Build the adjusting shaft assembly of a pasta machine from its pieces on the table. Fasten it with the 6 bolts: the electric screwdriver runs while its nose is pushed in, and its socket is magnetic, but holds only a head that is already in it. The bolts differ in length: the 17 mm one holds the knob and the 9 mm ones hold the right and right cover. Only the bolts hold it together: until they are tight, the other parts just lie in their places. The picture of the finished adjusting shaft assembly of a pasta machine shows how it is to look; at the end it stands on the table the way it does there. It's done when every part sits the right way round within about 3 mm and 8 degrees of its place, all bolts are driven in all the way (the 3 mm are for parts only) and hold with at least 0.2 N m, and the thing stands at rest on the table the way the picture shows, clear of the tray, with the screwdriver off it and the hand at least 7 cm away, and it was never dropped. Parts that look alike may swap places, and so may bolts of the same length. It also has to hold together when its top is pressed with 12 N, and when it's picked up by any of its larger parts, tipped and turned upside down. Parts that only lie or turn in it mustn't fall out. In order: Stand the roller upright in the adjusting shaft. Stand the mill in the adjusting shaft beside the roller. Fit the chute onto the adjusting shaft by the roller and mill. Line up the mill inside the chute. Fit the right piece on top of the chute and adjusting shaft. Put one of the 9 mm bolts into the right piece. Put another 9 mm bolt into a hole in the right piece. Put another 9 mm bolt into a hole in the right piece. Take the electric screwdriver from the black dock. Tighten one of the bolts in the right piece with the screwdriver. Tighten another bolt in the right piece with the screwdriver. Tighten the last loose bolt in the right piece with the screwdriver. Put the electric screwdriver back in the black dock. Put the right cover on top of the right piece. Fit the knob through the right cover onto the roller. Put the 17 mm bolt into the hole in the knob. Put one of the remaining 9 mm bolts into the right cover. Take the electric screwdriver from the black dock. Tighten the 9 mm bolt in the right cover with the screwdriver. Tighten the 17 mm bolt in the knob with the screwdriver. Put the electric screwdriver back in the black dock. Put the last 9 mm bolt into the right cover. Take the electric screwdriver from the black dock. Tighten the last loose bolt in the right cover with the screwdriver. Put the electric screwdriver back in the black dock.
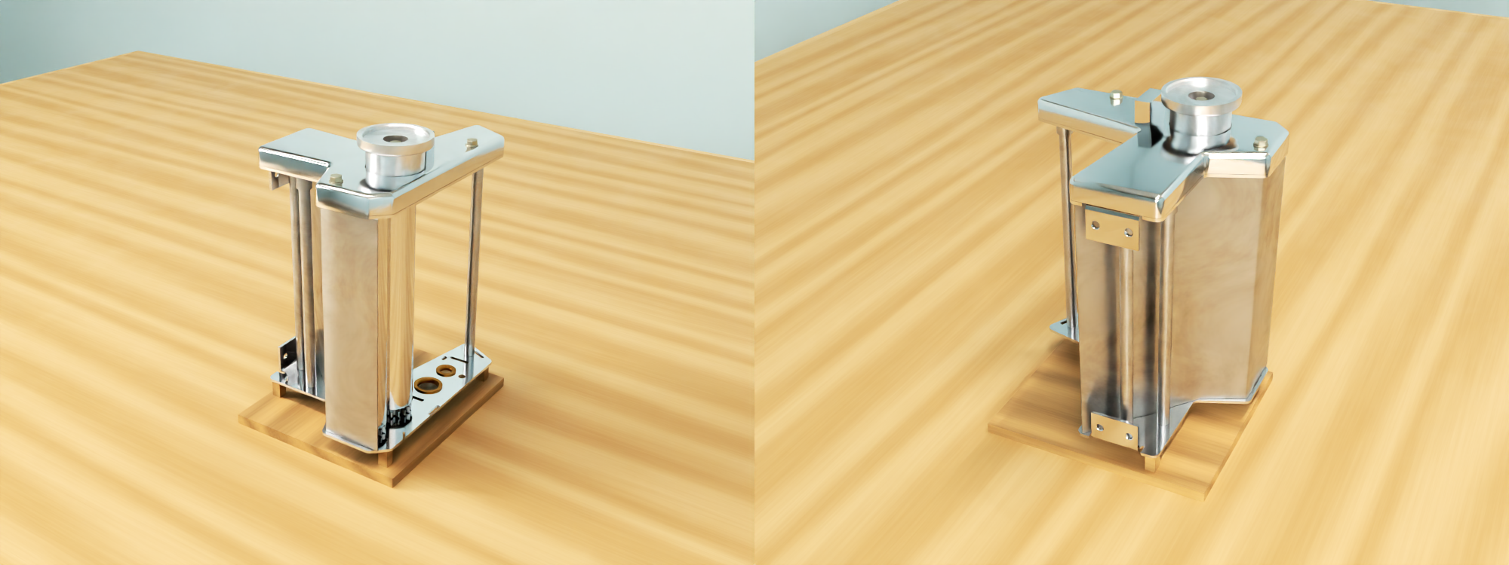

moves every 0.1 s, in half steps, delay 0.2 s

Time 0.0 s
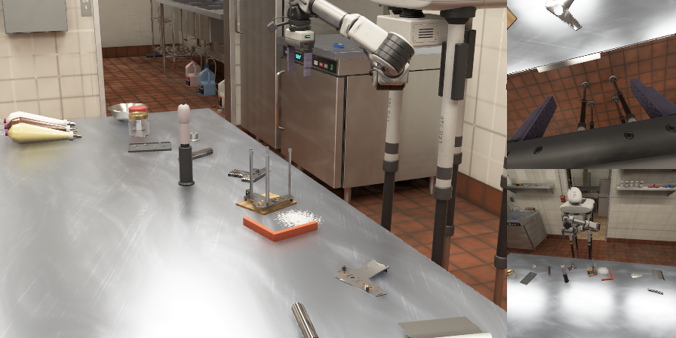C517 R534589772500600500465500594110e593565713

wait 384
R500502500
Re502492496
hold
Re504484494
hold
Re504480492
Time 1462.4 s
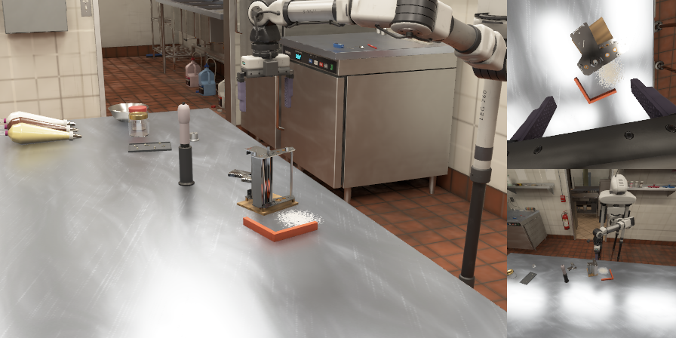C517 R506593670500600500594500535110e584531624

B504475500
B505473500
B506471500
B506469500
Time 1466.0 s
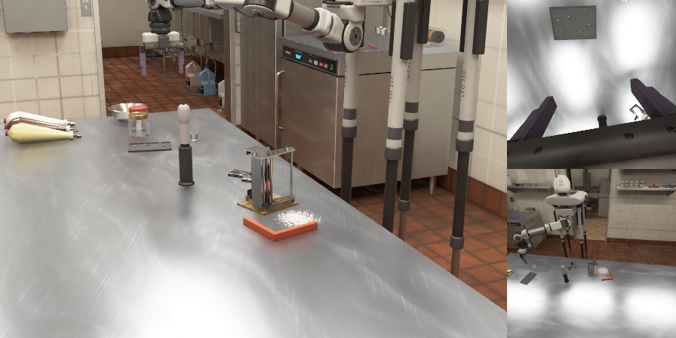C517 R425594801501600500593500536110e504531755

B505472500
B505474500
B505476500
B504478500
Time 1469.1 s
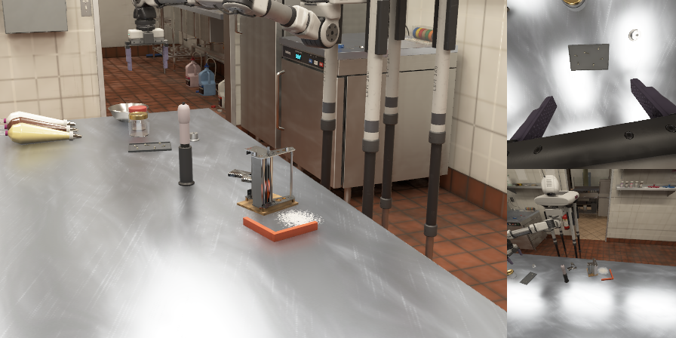C517 R410593826500600500594500535110e488531781

R500552498
R500570496
R502586494
R506596494
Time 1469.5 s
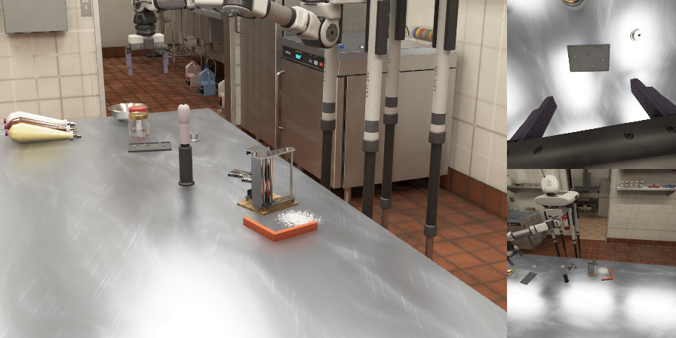C517 R410600826501600500594500535110e487534780

R504600494
R502600496
R500596498
R502590498500500502500
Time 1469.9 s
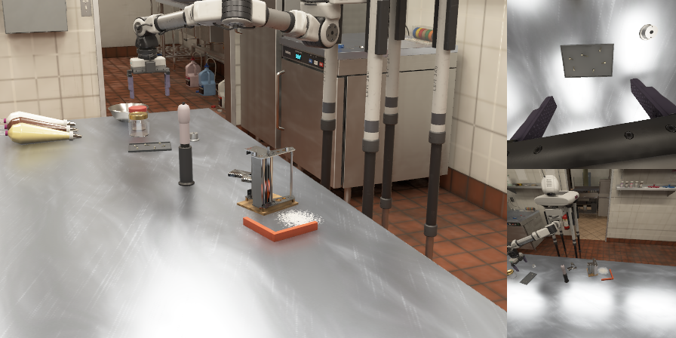C517 R411620824501600500593499535110e486543778

R502572498
R500552500
R498528500
R500512500
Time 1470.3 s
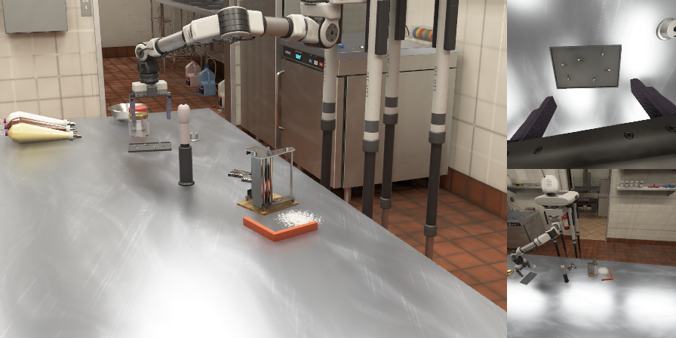C517 R411639824500600500594500535110e484552778

hold
hold
hold
hold
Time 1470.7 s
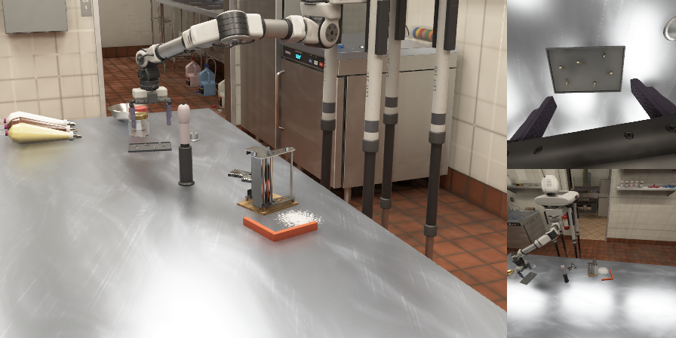C517 R411642824500600500594500535110e483554778

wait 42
R498500500500500500489
R492506496500502500500
R484516493500504500460
R473530485500510500460
R467538479500516500460
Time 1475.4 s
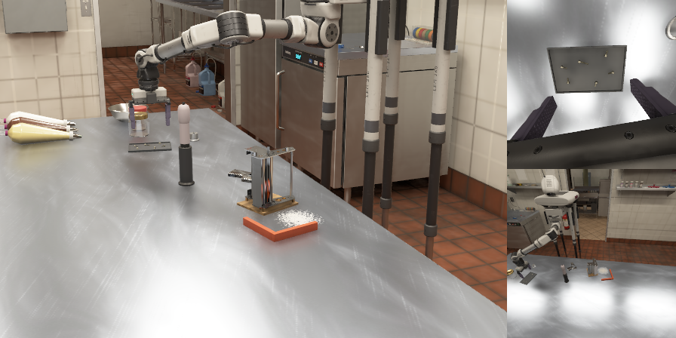C517 R410643823500600500594500535102e483555778

R463542479500516500460
R463540481500514500460
R471530485500512500500
R480520489
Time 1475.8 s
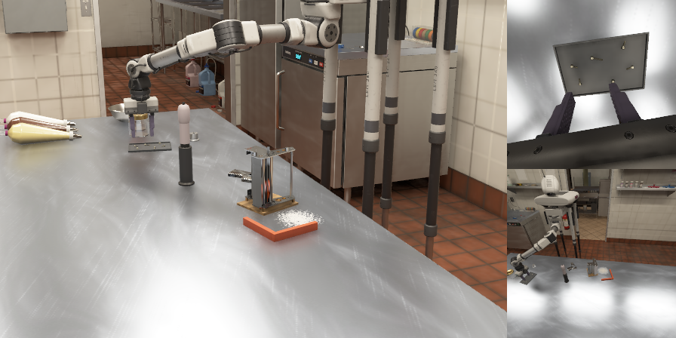C517 R403651819500600500597500525044e480562782

R490510494500502502500
hold
hold
hold
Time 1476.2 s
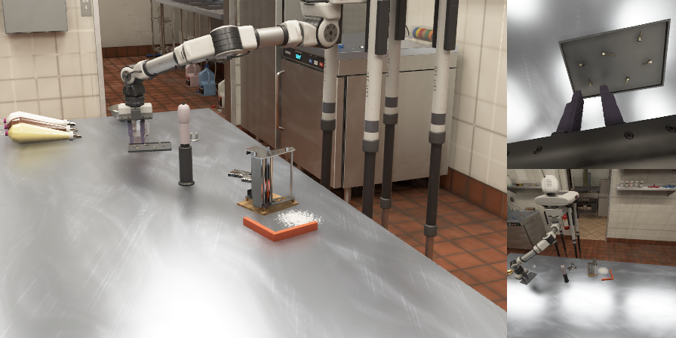C517 R399655817500600500598500520026e478566785

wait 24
R500504500500502500492
R500512498
R500520498500502500485
R500524500
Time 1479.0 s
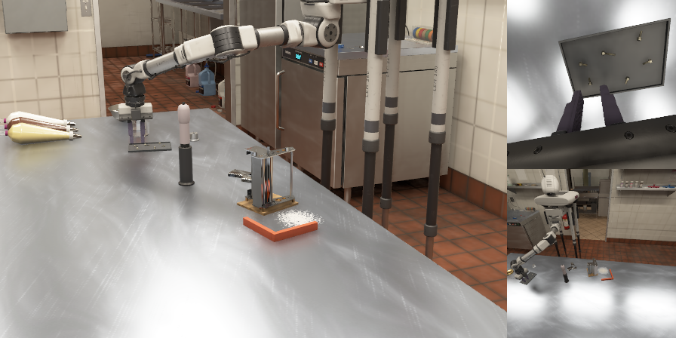C517 R399655817500600500598500520026e478566785

R500520500500502500500
R500510498
hold
hold
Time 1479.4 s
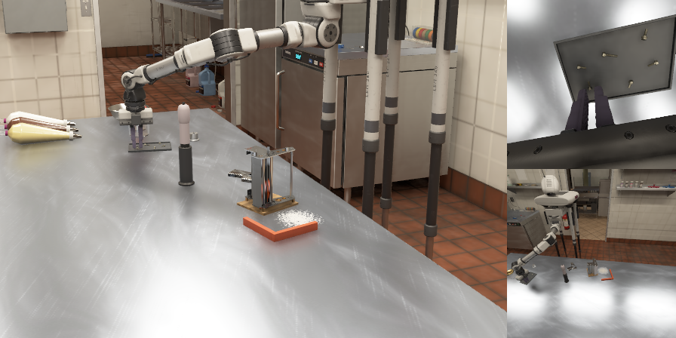C517 R399660817500600500598500519011e478569786

R500500500
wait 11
R500502500
R500504500
R500506500
R500506500
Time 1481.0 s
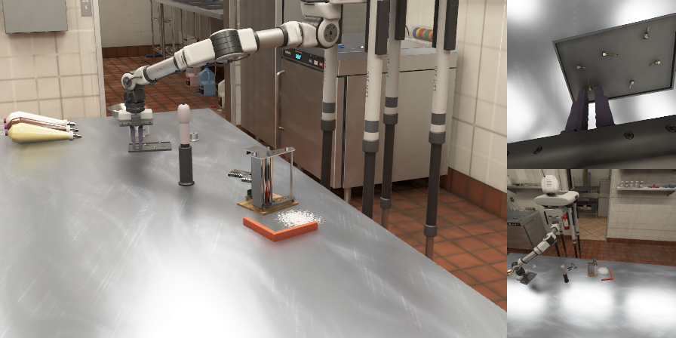C517 R399660817500600500598500518011e478569786

R500506500
R500506500
R500506500
R500508502
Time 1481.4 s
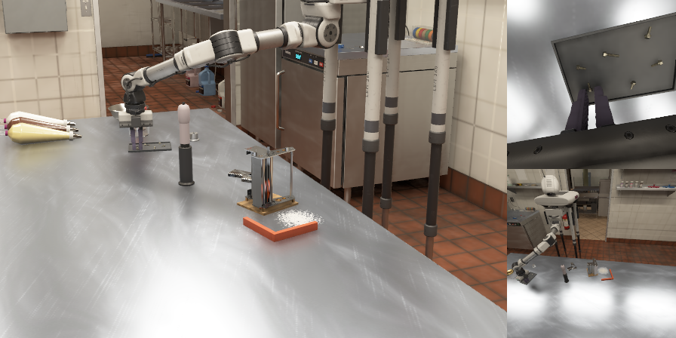C517 R399661817500600500598500518011e477570786

R500500500
hold
hold
hold
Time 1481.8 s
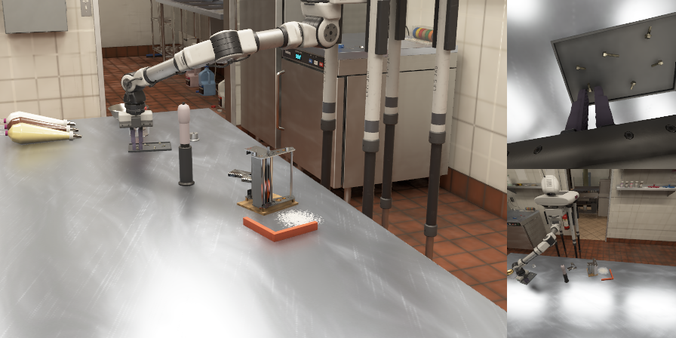C517 R399661817500600500598500518011e477570786

hold
hold
hold
hold
hold
hold
R500502500
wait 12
R500500502
R502498502
hold
R500498500
